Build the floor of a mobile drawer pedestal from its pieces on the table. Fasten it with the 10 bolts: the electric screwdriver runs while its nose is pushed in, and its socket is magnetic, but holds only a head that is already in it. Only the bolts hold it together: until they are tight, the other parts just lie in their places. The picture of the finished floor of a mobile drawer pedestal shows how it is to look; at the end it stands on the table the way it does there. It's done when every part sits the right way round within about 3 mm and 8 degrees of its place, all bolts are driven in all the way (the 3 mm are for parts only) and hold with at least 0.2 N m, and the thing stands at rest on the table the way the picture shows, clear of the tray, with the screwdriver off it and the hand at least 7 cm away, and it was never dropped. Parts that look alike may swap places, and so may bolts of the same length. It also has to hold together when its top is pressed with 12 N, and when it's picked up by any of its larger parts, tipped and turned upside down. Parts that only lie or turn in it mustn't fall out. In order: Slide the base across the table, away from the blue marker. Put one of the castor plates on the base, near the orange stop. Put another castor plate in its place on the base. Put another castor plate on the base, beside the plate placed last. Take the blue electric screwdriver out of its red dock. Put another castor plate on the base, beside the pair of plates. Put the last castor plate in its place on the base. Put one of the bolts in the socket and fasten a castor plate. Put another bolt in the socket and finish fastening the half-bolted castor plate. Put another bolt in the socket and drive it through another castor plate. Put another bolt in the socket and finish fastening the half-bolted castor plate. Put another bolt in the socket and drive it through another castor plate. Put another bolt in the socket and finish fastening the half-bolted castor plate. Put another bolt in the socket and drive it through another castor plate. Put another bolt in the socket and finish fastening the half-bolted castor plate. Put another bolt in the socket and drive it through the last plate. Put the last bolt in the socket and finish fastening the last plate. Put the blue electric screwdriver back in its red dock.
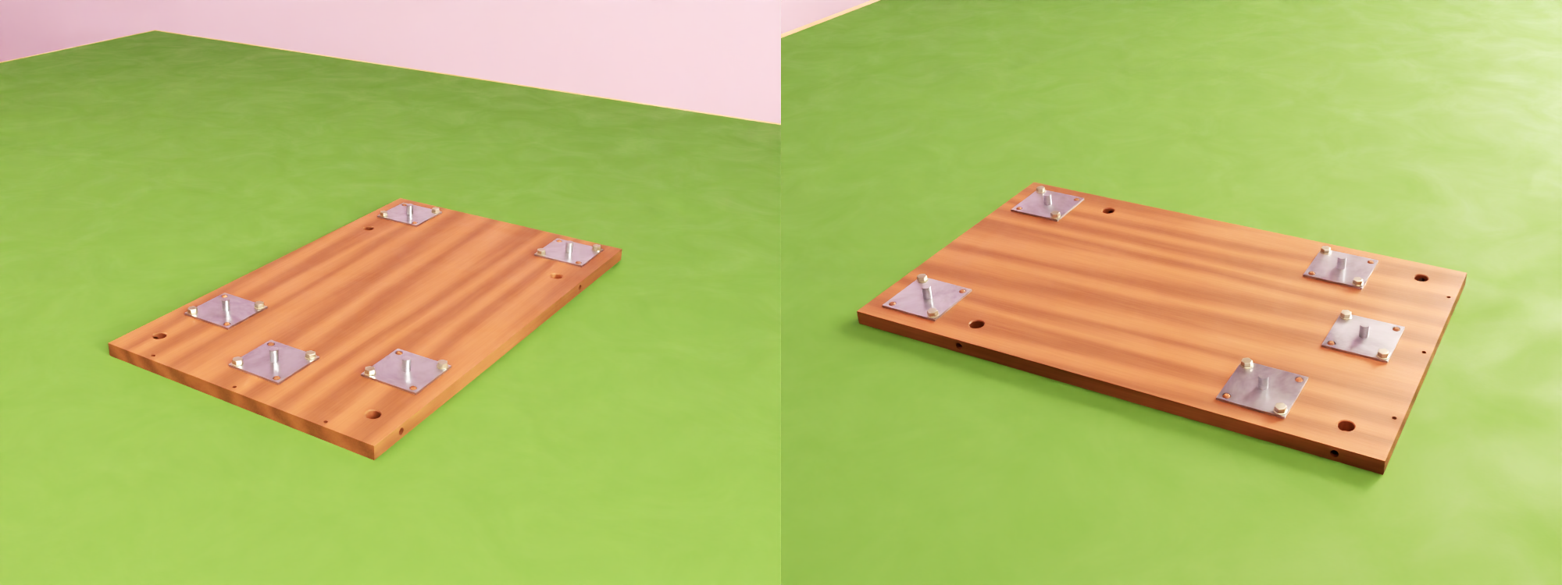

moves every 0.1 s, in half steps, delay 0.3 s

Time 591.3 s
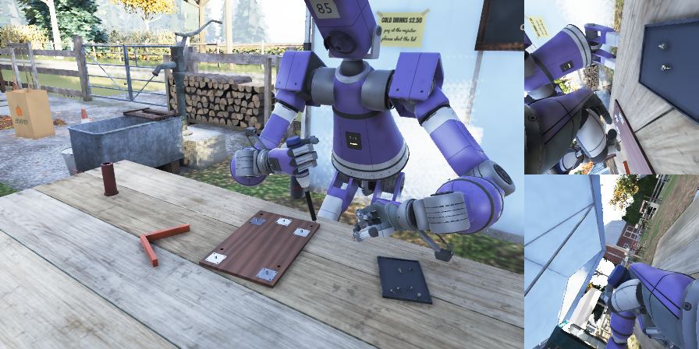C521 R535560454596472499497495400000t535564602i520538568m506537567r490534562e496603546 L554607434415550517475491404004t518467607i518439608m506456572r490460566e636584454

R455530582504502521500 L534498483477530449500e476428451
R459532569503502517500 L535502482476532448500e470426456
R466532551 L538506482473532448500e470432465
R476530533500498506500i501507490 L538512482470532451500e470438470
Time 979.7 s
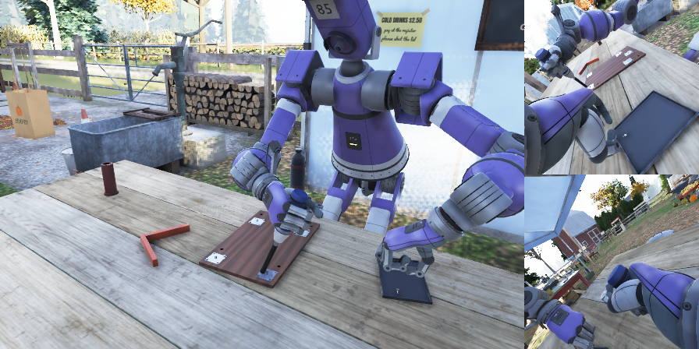C521 R531586409590534472471499404000t535564602i520538568m505536568r491533562e502590517 L571613405501600501591500458004t517467606i518439608m506457574r490460566e642564444

Rt499503498
hold
Rm501507490
Rt499503498i502507489
Rt499504498
Rt499503498
Rt499502499
Rt499501499 L500500500499498501500
L500500500499496501500
L500500500500486500500
Ri501507489 L501500501500476500500
L501500501500460500500
Rm500507490 L501500501500448500500e545482517
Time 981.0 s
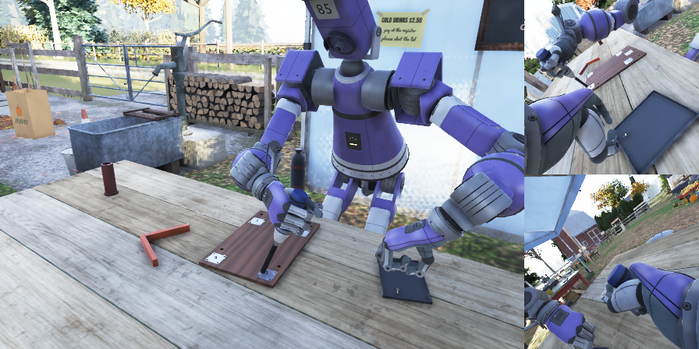C521 R531586409590534472471499404000t535564602i520537568m506536568r491533562e502590517 L571613405500600500591500459004t517467606i518439608m506457574r490460566e642564444

Rr499511492 L503500500500440500500
L501500501499436501500
L501500501500434503500
Ri500507489m499507490 L500498503501434501500
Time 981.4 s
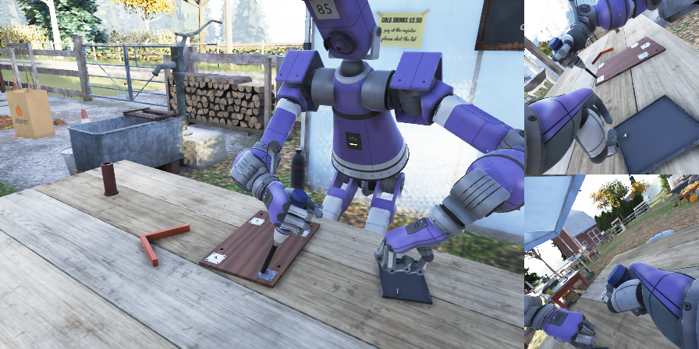C521 R531586409590534472471499404000t535564602i520537568m506536568r491533562e502590517 L571614405501600500599499484004t517467606i518439608m506457574r490460566e649562447

L500498503500434500500
L500500503500434500500
L501500501499434501500
L501500501499434501500
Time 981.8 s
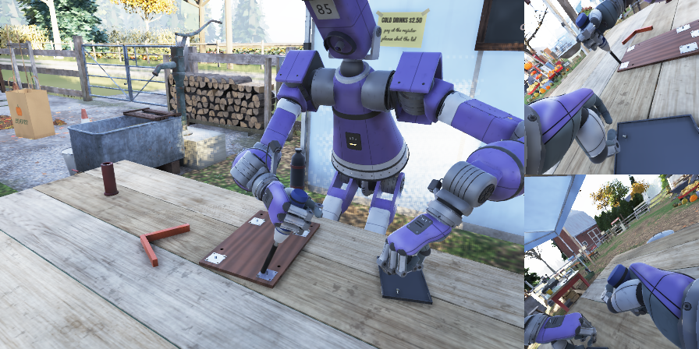C521 R531586409590534472471499404000t535564602i520537568m506536568r491533562e502590517 L572614405501600500595499530004t517467606i518439608m506457574r490460566e657558450

Rt500502499 L500500500500434500500
L500500500500434500500
Rt499503499i501507489m500507490 L500500500500434500500
Rr498511491 L501500501500432500500e465528487
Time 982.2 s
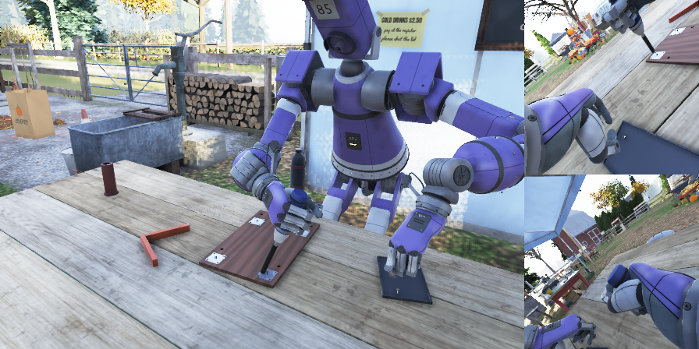C521 R531586409590534472471499404000t535564602i520538568m505536568r491533562e502590517 L572614405500600500571500571004t517467606i518439608m506457574r490460566e658558452

L501500501500432500500
Rt499504498m501507490 L501500501499434499500
L500502503500436497500
Ri502507489r499511491 L500500500501438499500
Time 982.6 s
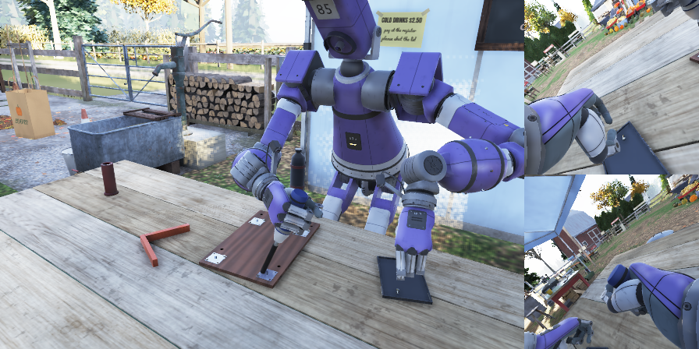C521 R531586409590534472471499404000t535564603i520538568m505536568r491533562e502590517 L572614405500600500530500595004t517467606i518439608m506457574r490460566e653564450

L500500500501448499500
Rt499503498 L500500500501458499500
Rt499501499r500511491 L500500503500472497500
L500500500500484497500
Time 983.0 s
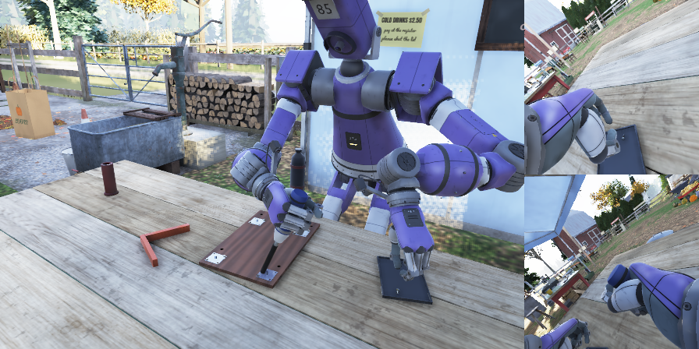C521 R531586409590534472471499404000t535564603i520538568m506536568r490533562e502590517 L572614406500600500485500599004t517467606i518439608m506457574r490460566e643571448

L500502500
L500502500500498500500
hold
Ri501507489m500507490
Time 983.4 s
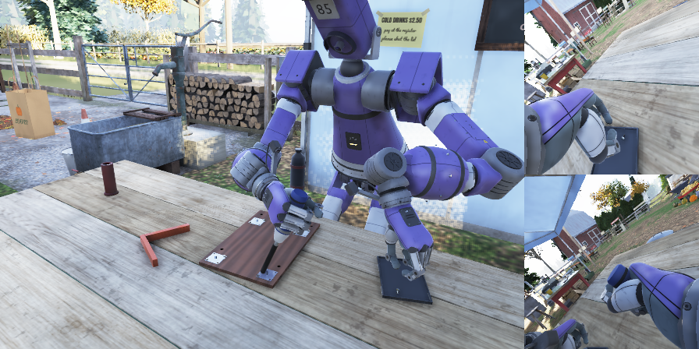C521 R531586409590534472471499404000t535564603i520537568m506536568r491533562e502590517 L572614406501600500463500593004t517467606i518439608m506457574r490460566e636575447

hold
hold
Rr499511491
hold
Rm499507490
hold
hold
Ri500507489
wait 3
Rm500507490
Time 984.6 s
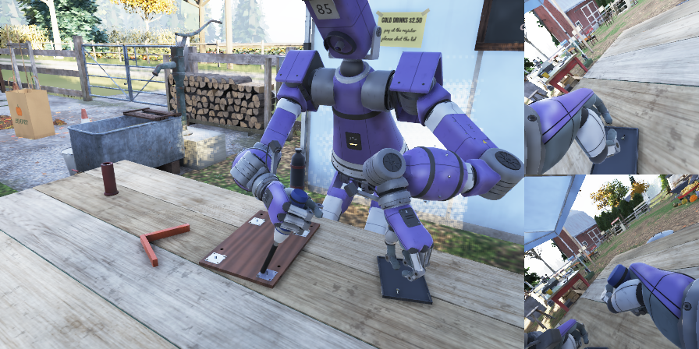C521 R531586409590534472471499404000t535564603i520538568m505536568r491533562e502590517 L572614406501600500463500593004t517467606i518439608m506457574r490460566e636575447

Rt500503498
Ri501507489
Rm501507490
Rt499503498
hold
hold
Rt499504498
Ri502507489
hold
Rt499502498r498511492
Rt499501499
hold
Rm500507490
Rr499511491
hold
Ri501507488
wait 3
Rm499507490r500511491
hold
hold
Ri500507489
hold
hold
Rm500507490
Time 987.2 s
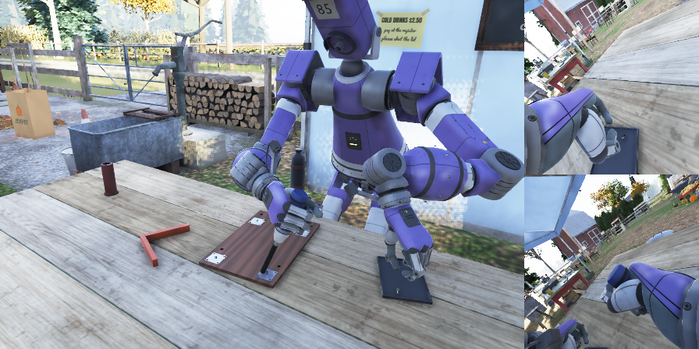C521 R531586409590534472471499404000t535564602i520537568m505536568r491533562e502590517 L572614406501600500463500593004t517467606i518439608m506457574r490460566e636575447

hold
Ri501507489
Rt499502499
Rt499503499m501507490
Rr499511492
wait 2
Rt499504498 L500504500
L500514503496500499500
Rt499504497 L500530503492502497500e503506506
Rt499502498i502507489 L499540504487502496500
Rt500501499 L500544503487500496500
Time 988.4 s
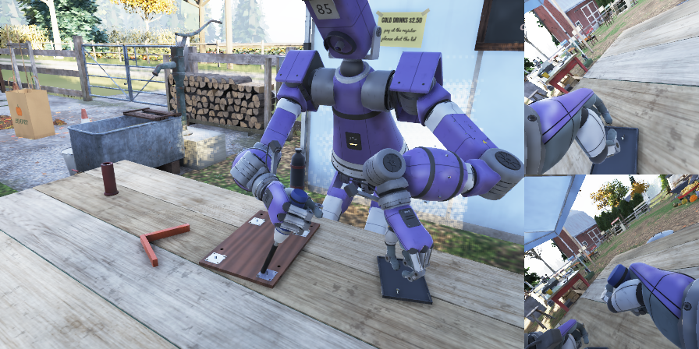C521 R531586409590534472471499404000t535564603i520538568m506536568r491533562e502590517 L572614406501600500463501593004t517467606i518439608m506457574r490460566e636575447

Rm500507490 L500540503490500499500
L500530500493502499500
L499522501
Ri501507489 L500512500
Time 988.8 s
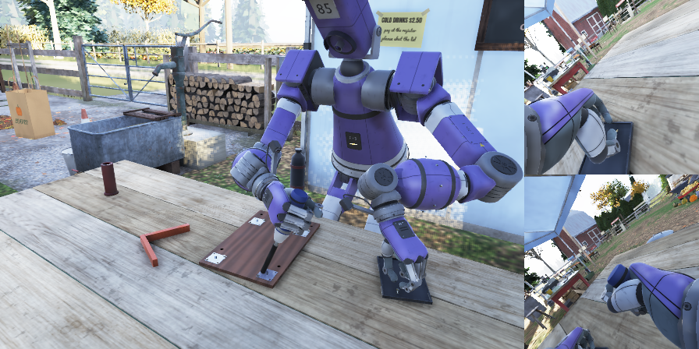C521 R531586409590534472471499404000t535564602i520538568m506536568r491533562e503589517 L572623406504600492463509593004t517467606i518439608m506457574r490460566e636577448

Rr499511491 L500508500
hold
Rm499507490
Li499500500
